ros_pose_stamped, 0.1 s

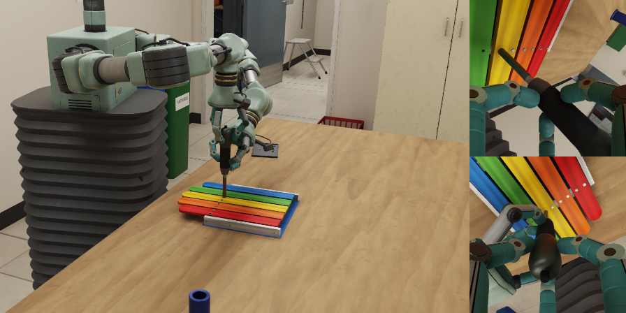R 436 -162 967, -1 -1 -100, -97 -23 1, 28, tips 0 -25 144, 18 10 143, -18 10 143. L 439 -160 887, -30 -75 -59, 70 -60 40, 27, tips 0 24 132, 16 -9 128, -19 -12 132. Base. Camera 621 -1565 1421, -10 94 -34, 99 12 2
right_pose: {position: {x: 0.4364, y: -0.1615, z: 0.9666}, orientation: {x: 0.784, y: -0.620, z: 0.001, w: 0.007}}
right_gripper: {position: 0.0280}
right_thumb: {thumb_x: 0.0000, thumb_y: -0.0249, thumb_z: 0.1440}
right_index: {index_x: 0.0181, index_y: 0.0096, index_z: 0.1431}
right_middle: {middle_x: -0.0179, middle_y: 0.0104, middle_z: 0.1430}
left_pose: {position: {x: 0.4393, y: -0.1595, z: 0.8866}, orientation: {x: 0.843, y: 0.294, z: -0.297, w: 0.339}}
left_gripper: {position: 0.0271}
left_thumb: {thumb_x: 0.0000, thumb_y: 0.0237, thumb_z: 0.1323}
left_index: {index_x: 0.0159, index_y: -0.0092, index_z: 0.1279}
left_middle: {middle_x: -0.0189, middle_y: -0.0124, middle_z: 0.1321}
base: {forward: 0.0000, left: 0.0000, turn_left: 0.000}

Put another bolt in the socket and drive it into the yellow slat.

right_pose: {position: {x: 0.4358, y: -0.1620, z: 0.9621}, orientation: {x: 0.784, y: -0.620, z: 0.000, w: 0.009}}
right_gripper: {position: 0.0133}
right_thumb: {thumb_x: -0.0010, thumb_y: -0.0094, thumb_z: 0.1373}
right_index: {index_x: 0.0042, index_y: 0.0014, index_z: 0.1360}
right_middle: {middle_x: -0.0018, middle_y: -0.0025, middle_z: 0.1330}
left_pose: {position: {x: 0.4390, y: -0.1614, z: 0.8863}, orientation: {x: 0.842, y: 0.293, z: -0.299, w: 0.341}}
left_gripper: {position: 0.0126}
left_thumb: {thumb_x: 0.0000, thumb_y: 0.0172, thumb_z: 0.1278}
left_index: {index_x: 0.0154, index_y: -0.0082, index_z: 0.1304}
left_middle: {middle_x: -0.0114, middle_y: -0.0034, middle_z: 0.1251}
base: {forward: 0.0001, left: -0.0002, turn_left: 0.000}
